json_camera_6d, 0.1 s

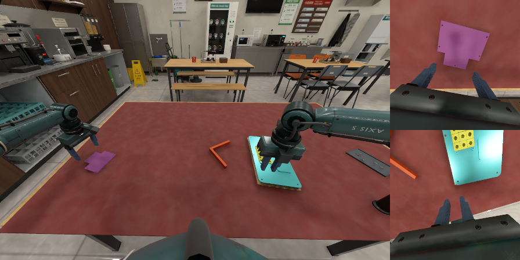R 257 129 454, 0 79 61, 99 9 -13, 23. L -509 95 612, -11 78 62, -26 58 -77, 86. Base. Camera 513, 0 -79 -61
{"right": {"position": [0.257, 0.129, 0.454], "rotation": [0.158, -0.608, 0.778, 0.987, 0.094, -0.127], "gripper": 0.023}, "left": {"position": [-0.509, 0.095, 0.612], "rotation": [0.959, 0.245, -0.140, -0.261, 0.579, -0.773], "gripper": 0.086}, "base": [0.000, 0.000, 0.000]}

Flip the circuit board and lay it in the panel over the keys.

{"right": {"position": [0.257, 0.129, 0.454], "rotation": [0.157, -0.607, 0.779, 0.988, 0.091, -0.128], "gripper": 0.023}, "left": {"position": [-0.506, 0.104, 0.618], "rotation": [0.959, 0.245, -0.140, -0.261, 0.579, -0.773], "gripper": 0.086}, "base": [0.000, 0.000, 0.000]}
